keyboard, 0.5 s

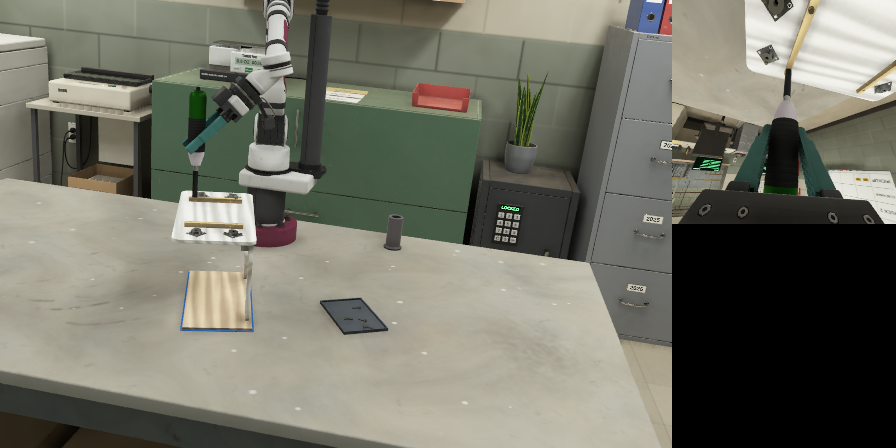R -269 357 1489, -67 70 -24, 33 0 -94, 36. Camera 669, 3 32 95, 100 -9 0

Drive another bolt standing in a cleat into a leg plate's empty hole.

> d2 r21 w2 x35
